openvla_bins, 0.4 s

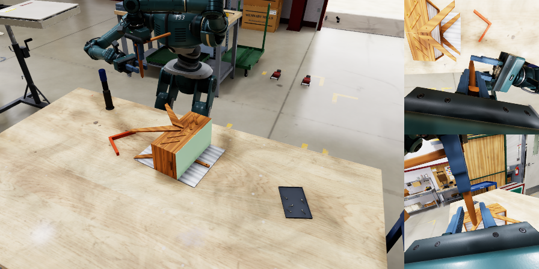R -266 -287 1222, 76 40 -51, -65 46 -61, 36. L -263 -330 1186, -1 79 61, -76 -40 51, 13. Base. Camera 860, 1 -79 -61

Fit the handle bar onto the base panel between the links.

110 120 139 129 122 130 139 130 127 125 128 126 126 0 128 128 128
